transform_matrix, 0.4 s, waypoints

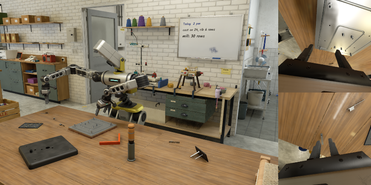R 339 -577 113, 1 1 -100, 78 63 2, 27. L 303 4 107, -7 -46 -88, 99 -12 -1, 74. Base. Camera 1572 1087 666, -84 -49 -24, -50 86 0
right matrix: -0.631 0.775 0.014 0.339 0.776 0.631 0.012 -0.577 0.001 0.019 -1.000 0.113; gripper: 0.027
left matrix: 0.098 0.993 -0.065 0.303 0.879 -0.118 -0.462 0.004 -0.466 -0.012 -0.884 0.107; gripper: 0.074
base: 0.000 0.000 0.000

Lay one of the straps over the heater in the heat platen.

right matrix: -0.506 0.863 0.016 0.336 0.863 0.506 0.007 -0.604 -0.002 0.017 -1.000 0.061
left matrix: 0.099 0.993 -0.068 0.303 0.879 -0.119 -0.462 0.004 -0.466 -0.014 -0.884 0.107
